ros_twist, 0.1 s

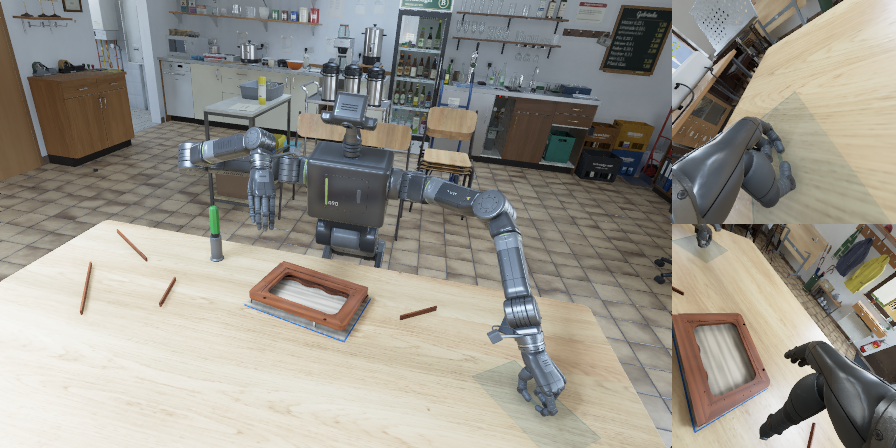R 400 -174 252, 0 0 -100, 91 42 0, 96, tips 15 -12 123, 21 106 124, 4 106 125, -13 107 122, -28 104 102. L 644 580 -1, 3 2 -100, -79 -62 -3, 5, tips 18 -33 105, 18 -62 107, 6 -44 63, -10 -41 57, -22 -41 51. Base. Camera 1396 213 779, -88 -16 -45, -22 97 7

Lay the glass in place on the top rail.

right_twist: {linear: {x: 0.003, y: 0.002, z: -0.001}, angular: {x: 0.00, y: 0.00, z: 0.00}}
right_gripper: {position: 0.096}
right_thumb: {thumb_x: 0.000, thumb_y: 0.000, thumb_z: 0.000}
right_index: {index_x: 0.000, index_y: 0.000, index_z: 0.000}
right_middle: {middle_x: 0.000, middle_y: 0.000, middle_z: 0.000}
right_ring: {ring_x: 0.000, ring_y: 0.000, ring_z: 0.000}
right_little: {little_x: 0.000, little_y: 0.000, little_z: 0.000}
left_twist: {linear: {x: 0.001, y: 0.006, z: 0.033}, angular: {x: 0.00, y: 0.00, z: 0.00}}
left_gripper: {position: 0.000}
left_thumb: {thumb_x: 0.000, thumb_y: 0.000, thumb_z: 0.000}
left_index: {index_x: 0.000, index_y: 0.000, index_z: 0.000}
left_middle: {middle_x: 0.000, middle_y: 0.000, middle_z: 0.000}
left_ring: {ring_x: 0.001, ring_y: -0.010, ring_z: -0.008}
left_little: {little_x: 0.000, little_y: 0.000, little_z: 0.000}
cmd_vel: {linear: {x: 0.000, y: 0.000}, angular: {z: 0.00}}
